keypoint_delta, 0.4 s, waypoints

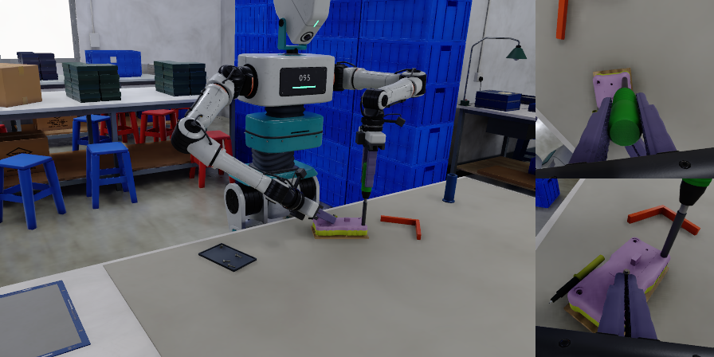R 220 582 1397, 71 52 47, 55 0 -84, 3. L 326 448 1391, 0 100 0, 10 0 -100, 32. Base. Camera 1401, 1 31 95, 100 -3 0

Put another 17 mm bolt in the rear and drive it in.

R500503500495501504500502497 L484477505497500532503500468 B500500500
